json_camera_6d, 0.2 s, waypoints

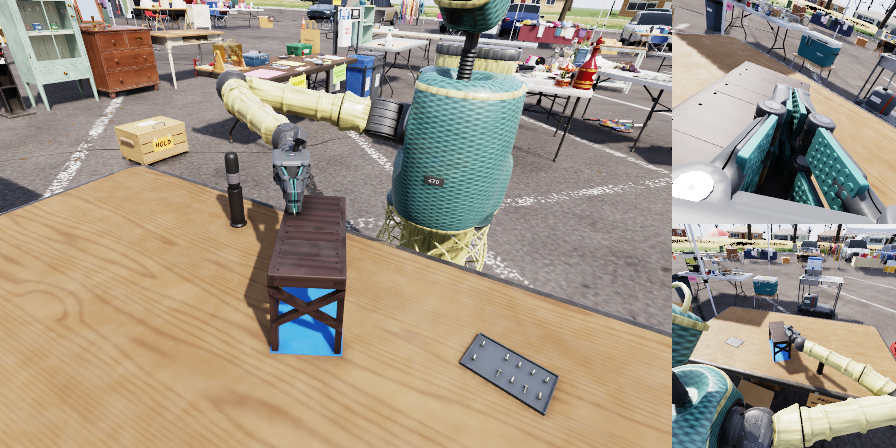R -83 -53 722, 14 65 -74, -99 4 -15, 1. Base. Camera 564, 5 -85 -53
{"arm": {"position": [-0.083, -0.053, 0.722], "rotation": [0.068, -0.756, -0.652, -0.988, 0.040, -0.148], "gripper": 0.001}, "base": [0.000, 0.000, 0.000]}

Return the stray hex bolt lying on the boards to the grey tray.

{"arm": {"position": [-0.083, -0.055, 0.720], "rotation": [0.068, -0.755, -0.652, -0.988, 0.039, -0.149], "gripper": 0.000}, "base": [0.000, 0.000, 0.000]}
